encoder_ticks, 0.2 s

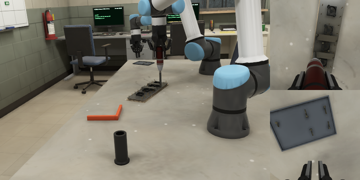R joints -38 22 102 117 87 -89, 585 -643 85, -7 13 -99, -77 62 14, 12. L joints 44 9 102 111 90 -56, 354 -48 201, 0 -1 -100, 98 -17 0, 36. Camera 209 1367 463, 19 -93 -31, -98 -18 -5
1614,2300,3209,3374,3033,1030,12,2545,2156,3205,3315,3068,1406,36

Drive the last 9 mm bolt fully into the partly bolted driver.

1578,2316,3227,3485,3042,897,12,2545,2156,3203,3313,3068,1407,27
